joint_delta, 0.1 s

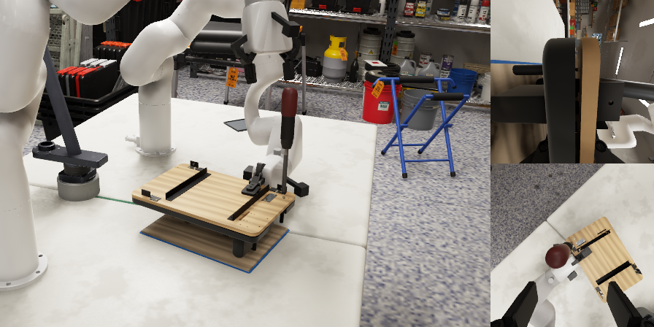R joints 25 19 35 79 -30 91 105, 457 52 340, 24 -25 -94, -70 -71 1, 89. L joints 8 40 7 122 93 83 -72, 448 -18 82, -14 -99 -2, -1 -2 100, 25. Camera 670 -1010 610, -22 89 -40, 96 26 5

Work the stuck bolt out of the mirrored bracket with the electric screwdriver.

R512563490401504556468500 L511491500508507476503476
